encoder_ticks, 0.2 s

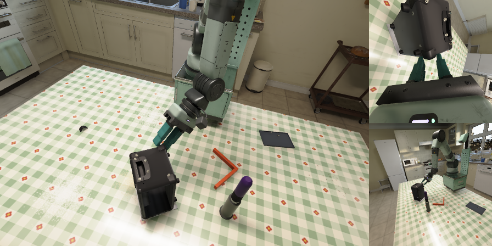R joints -16 31 -3 141 -125 40 -86, 426 -55 203, 58 -42 -70, 43 -57 70, 31. Camera 764 76 651, -70 -14 -70, -28 95 9
1869,2402,2014,3650,625,2500,1072,31

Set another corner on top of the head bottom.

1870,2407,2015,3648,623,2502,1075,27
